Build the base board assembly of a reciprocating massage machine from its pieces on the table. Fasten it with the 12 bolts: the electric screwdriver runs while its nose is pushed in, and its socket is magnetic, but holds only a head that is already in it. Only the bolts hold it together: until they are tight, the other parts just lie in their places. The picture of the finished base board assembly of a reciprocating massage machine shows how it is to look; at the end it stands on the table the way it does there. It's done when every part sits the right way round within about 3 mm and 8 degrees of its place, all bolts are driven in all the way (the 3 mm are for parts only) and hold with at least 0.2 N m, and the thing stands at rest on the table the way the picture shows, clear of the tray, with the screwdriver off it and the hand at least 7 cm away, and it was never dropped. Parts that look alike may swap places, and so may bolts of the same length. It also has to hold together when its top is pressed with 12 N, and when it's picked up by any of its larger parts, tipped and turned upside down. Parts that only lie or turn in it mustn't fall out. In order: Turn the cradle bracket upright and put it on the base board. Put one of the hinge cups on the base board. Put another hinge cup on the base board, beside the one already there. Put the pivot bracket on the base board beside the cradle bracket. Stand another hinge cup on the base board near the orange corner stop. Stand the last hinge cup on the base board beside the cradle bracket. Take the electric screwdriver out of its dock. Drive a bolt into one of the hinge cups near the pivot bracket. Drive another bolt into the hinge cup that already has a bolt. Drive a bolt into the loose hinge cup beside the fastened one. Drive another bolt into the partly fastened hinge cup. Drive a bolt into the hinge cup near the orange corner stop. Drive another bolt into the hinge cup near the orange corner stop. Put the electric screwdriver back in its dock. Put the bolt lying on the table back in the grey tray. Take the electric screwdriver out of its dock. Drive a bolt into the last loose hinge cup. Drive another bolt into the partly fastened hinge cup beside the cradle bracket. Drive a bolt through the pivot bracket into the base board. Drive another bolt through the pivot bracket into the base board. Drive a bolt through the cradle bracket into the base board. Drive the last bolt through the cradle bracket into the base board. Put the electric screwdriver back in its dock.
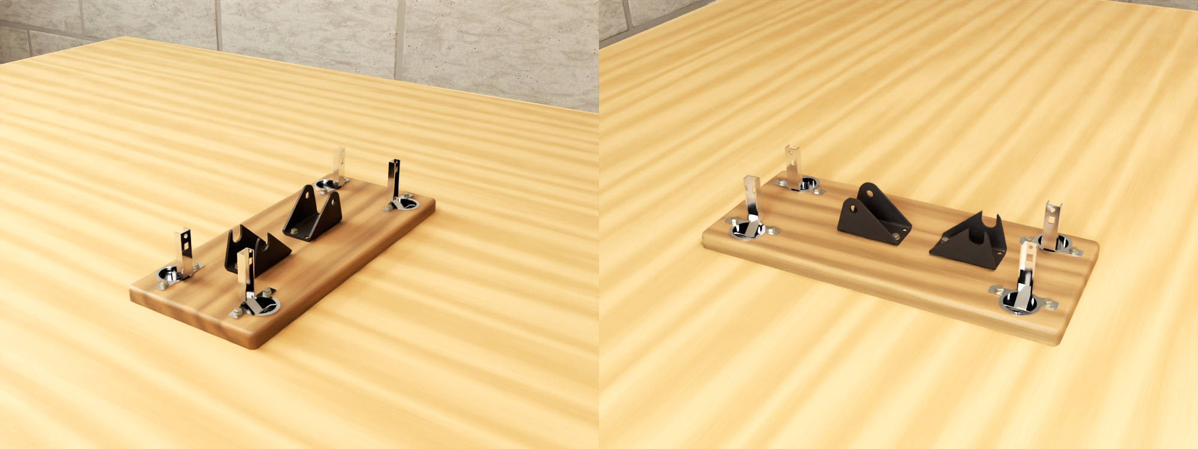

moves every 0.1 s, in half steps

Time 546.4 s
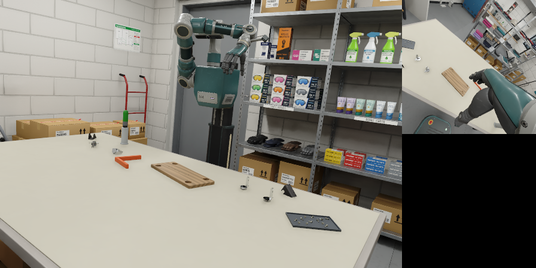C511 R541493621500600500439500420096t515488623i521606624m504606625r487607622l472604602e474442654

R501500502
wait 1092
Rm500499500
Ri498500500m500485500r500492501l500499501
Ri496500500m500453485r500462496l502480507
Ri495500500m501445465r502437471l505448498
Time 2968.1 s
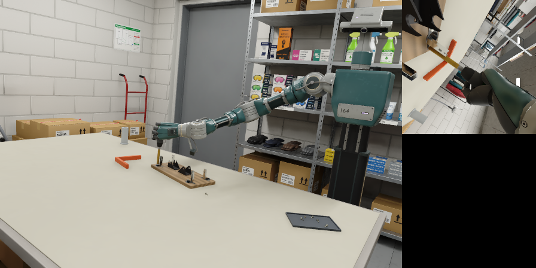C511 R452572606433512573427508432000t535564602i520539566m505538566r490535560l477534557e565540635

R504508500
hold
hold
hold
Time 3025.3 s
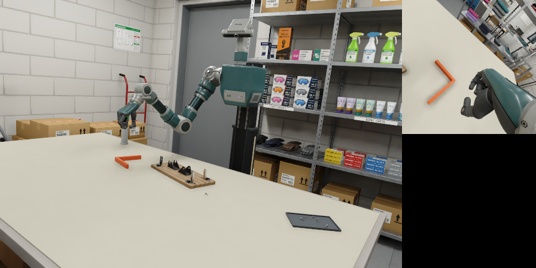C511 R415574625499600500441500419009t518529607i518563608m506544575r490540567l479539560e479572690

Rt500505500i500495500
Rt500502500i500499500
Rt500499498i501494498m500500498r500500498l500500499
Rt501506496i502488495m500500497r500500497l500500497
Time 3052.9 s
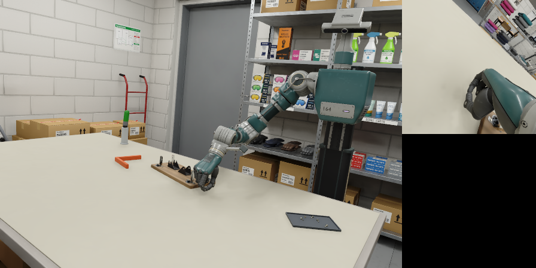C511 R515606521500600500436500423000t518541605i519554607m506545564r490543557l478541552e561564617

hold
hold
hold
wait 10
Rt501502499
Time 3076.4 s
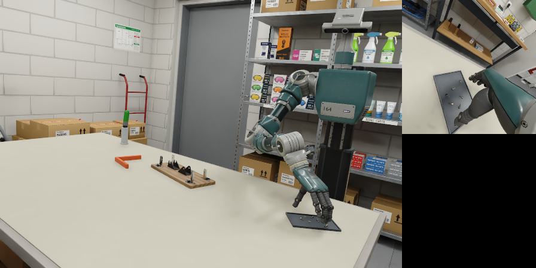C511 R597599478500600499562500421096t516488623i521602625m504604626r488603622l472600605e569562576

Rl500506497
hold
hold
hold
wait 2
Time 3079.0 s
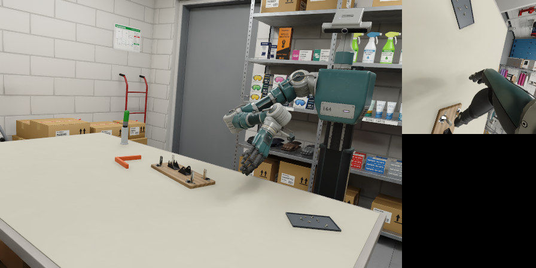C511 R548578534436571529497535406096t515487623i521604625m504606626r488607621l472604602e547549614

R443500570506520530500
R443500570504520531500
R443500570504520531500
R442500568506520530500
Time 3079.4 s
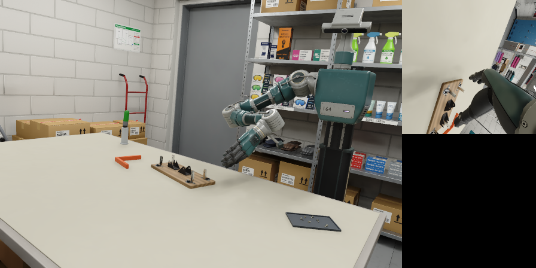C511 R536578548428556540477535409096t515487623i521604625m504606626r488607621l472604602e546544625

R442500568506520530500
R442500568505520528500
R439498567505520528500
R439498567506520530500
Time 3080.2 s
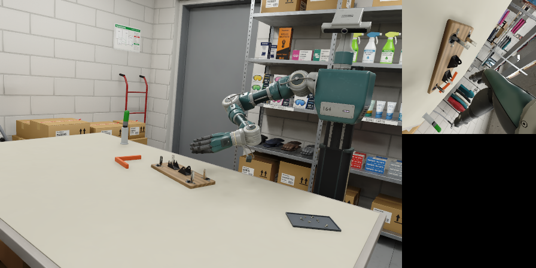C511 R507576581428518567436521426096t515487623i521604625m504606626r488607621l472604602e546534642

R449500559505518526500
R462500544504512520500
R479498526503506512500e497488503
R492498512501504506500
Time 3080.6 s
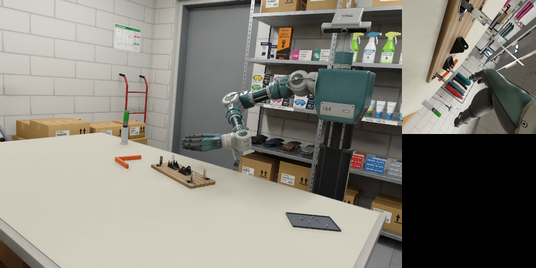C511 R499576589432507573428514432096t515487623i521604625m504606626r488607621l472604602e546532644

hold
hold
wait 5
B500497500
B499493500
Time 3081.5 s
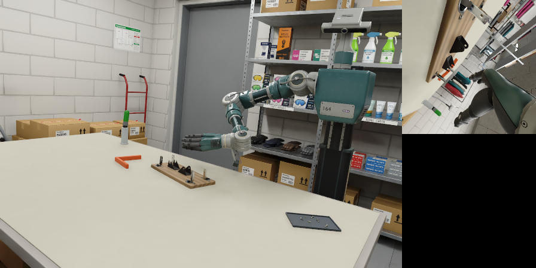C511 R499576589432507573428514432096t515487623i521604625m504606626r488607621l472604602e545532644

B498489500
B497484500
B497480500
B496476500
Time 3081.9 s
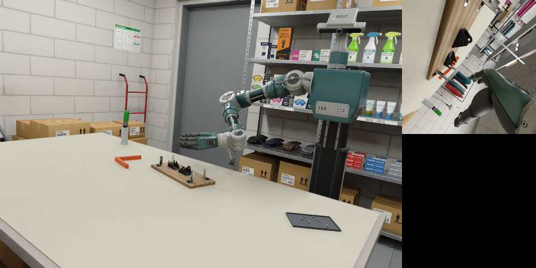C511 R495576594432507573428514432096t515487623i521604625m504606626r488607621l472604602e541532649

B496473500
B495470500
B495466500
B494463500
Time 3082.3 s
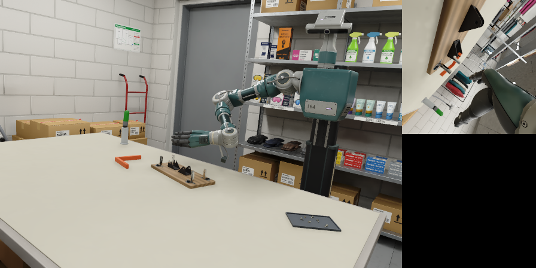C511 R486576604432507573428514432096t515487623i521604625m504606626r488607621l472604602e532532658

B493460500
B493458500
B493455500
B492453499
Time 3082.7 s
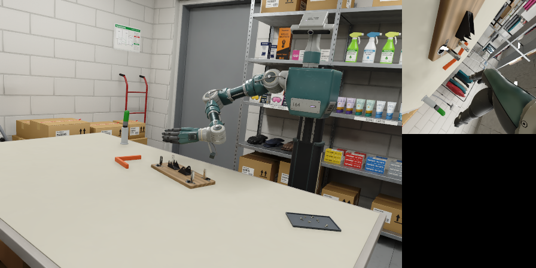C511 R473576617432507573428514432096t515487623i521604625m504606626r488607621l472604602e519532672

B492451500
B492450500
B492449500
B491448500
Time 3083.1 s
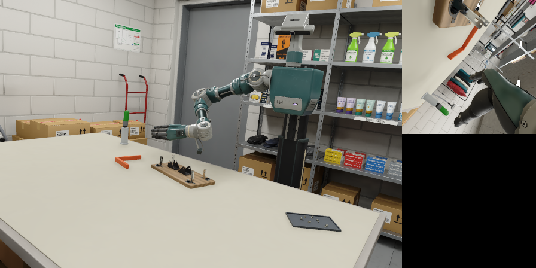C511 R457576634433507573428514432096t515487623i521604625m504606626r488607621l472604602e504532688

B491448500
B491448500
B492448500
B492449500
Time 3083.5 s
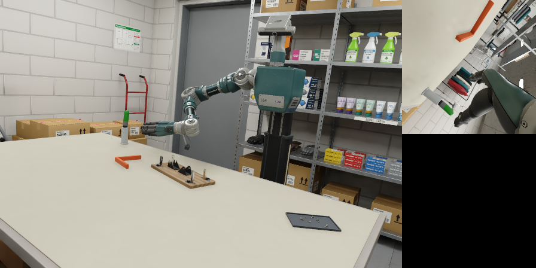C511 R441576651432507573428514432096t515487623i521604625m504606626r488607621l472604602e488532705

B492450500
B492451500
B493453500
B493455500
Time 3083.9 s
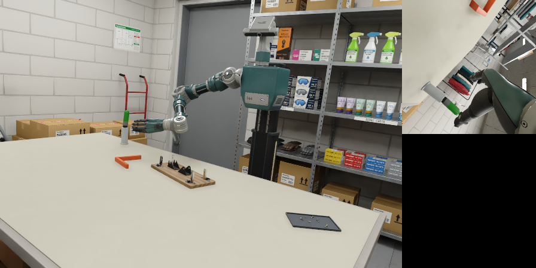C511 R426576666433507573428514432096t515487623i521604625m504606626r488607621l472604602e473532721

B493457500
B493460500
B494463499
B495466499
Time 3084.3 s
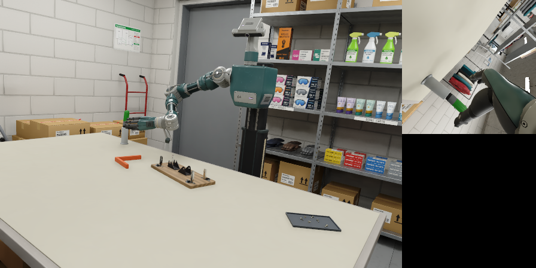C511 R414576680433507574428514432096t515487623i521604625m504606626r488607621l472604602e460532734

B495469500
B495472501
B496476500
B497480500
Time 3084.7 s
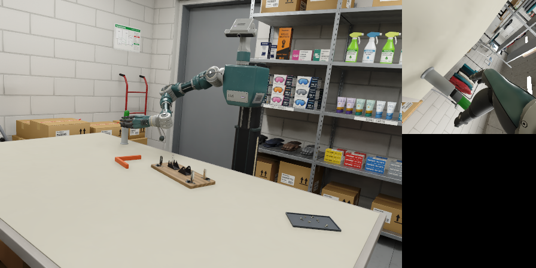C511 R406576688433507573428514432096t515487623i521604625m504606626r488607621l472604602e452532743

B497484500
B498488500
B499493500
B500497500
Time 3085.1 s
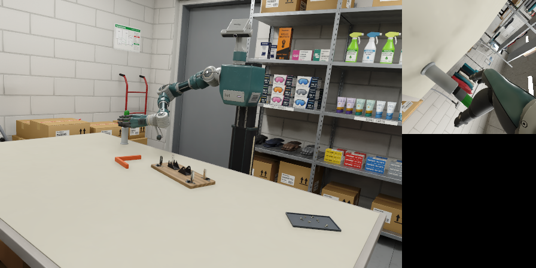C511 R402576693433507574428514432096t515487623i521604625m504606626r488607621l472604602e448532747

hold
hold
hold
hold
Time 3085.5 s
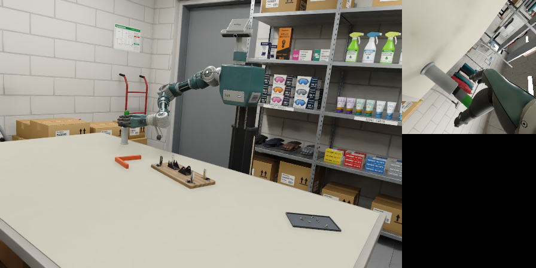C511 R401576693433507573428514432096t515487623i521604625m504606626r488607621l472604602e448532747

hold
hold
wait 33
R498498505
R492498512
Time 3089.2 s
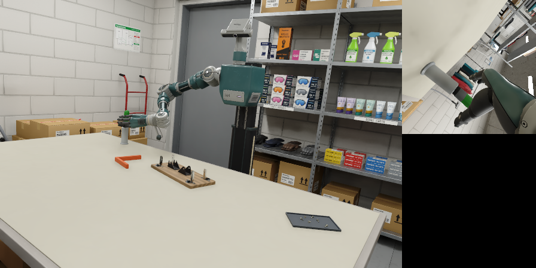C511 R401576693433507573428514432096t515487623i521604625m504606626r488607621l472604602e448532748

R483496522
R474496531
R466496538
R464498539
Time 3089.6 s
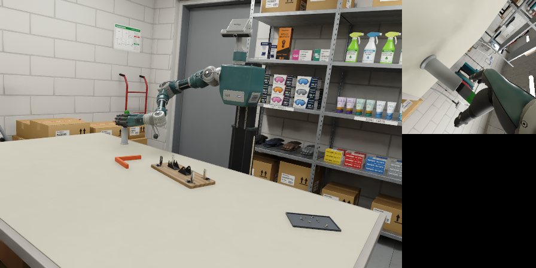C511 R395576699433507574428514432096t515487623i521604625m504606626r488607621l472604602e447526751

R468498537
R471498534
R478498529
R482498523
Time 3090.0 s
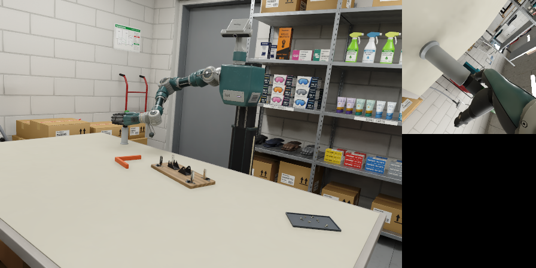C511 R388576707433507574428514432096t515487623i521604625m504606626r488607621l472604602e447520755

R487498516
R494498511
hold
hold
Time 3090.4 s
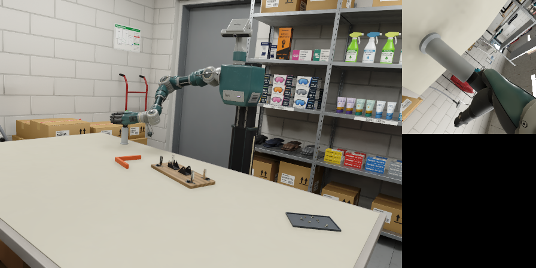C511 R386575710433507573428514432096t515487623i521604625m504606626r488607621l472604602e447518756

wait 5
Ri500501500
Rt502508502i500485503m500494500r500499500
Rt509524504i500451493m500469496r500479502l500494503
Rt516559493i499435465m501438468r501442485l503464507
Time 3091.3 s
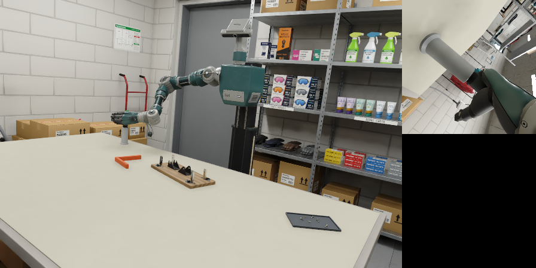C511 R386576709433507573428514432061t521502626i521570625m504586624r488595623l472600605e447518756

Rt515561484i500456438m501443446r502432454l507436487
Rt510549479i499485449m501468446r502455439l506440455
Rt503521486m500493471r501485456l501469447
R502498499t502511492i500504491l500496467
